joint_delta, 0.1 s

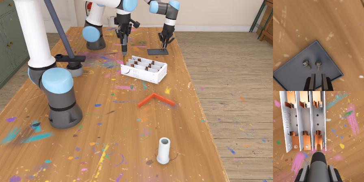R joints 44 1 109 111 89 74, 311 9 977, 0 1 -100, -50 -87 -1, 32. L joints -4 20 109 119 88 -126, 579 316 822, -16 -4 -99, 84 -53 -12, 10. Camera 396 -1185 1437, -1 83 -56, 100 1 0

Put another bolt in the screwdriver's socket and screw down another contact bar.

R500499502502499500490 L501513512524500501500
